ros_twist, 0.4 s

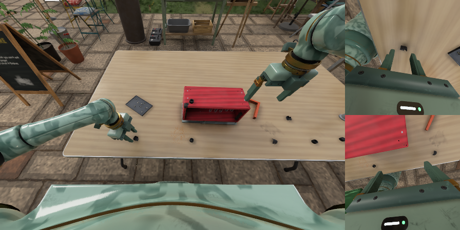R 420 -331 271, 0 0 -100, 0 -100 0, 110. L 367 200 49, -5 -25 -97, 98 -19 0, 42. Base. Head 0 57. Camera 142 0 584, 54 0 -84, 0 -100 0

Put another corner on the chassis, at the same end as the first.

right_twist: {linear: {x: 0.000, y: 0.000, z: 0.000}, angular: {x: 0.00, y: 0.00, z: 0.00}}
right_gripper: {position: 0.110}
left_twist: {linear: {x: 0.001, y: 0.001, z: -0.004}, angular: {x: -0.09, y: 0.03, z: 0.01}}
left_gripper: {position: 0.049}
cmd_vel: {linear: {x: 0.000, y: 0.000}, angular: {z: 0.000}}
head: {pan: 0.00, tilt: 0.00}
